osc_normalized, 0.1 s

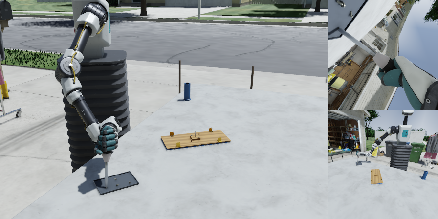R 44 -794 173, -64 -75 15, 77 -64 4, 0, tips 35 64 103, 20 38 67, 5 35 69, -9 32 63, -22 33 59. Base. Camera 208 -1821 692, 8 93 -35, 100 -9 -1

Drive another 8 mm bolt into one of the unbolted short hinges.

[-0.021, -0.027, 0.003, -0.002, 0.000, 0.050, 1.00, 0.000, 0.000, 0.000, 0.000, 0.000, 0.000, 0.000, 0.000, 0.000, 0.000, 0.000, 0.000, 0.000, 0.000, 0.000, 0.000, 0.000, 0.000]
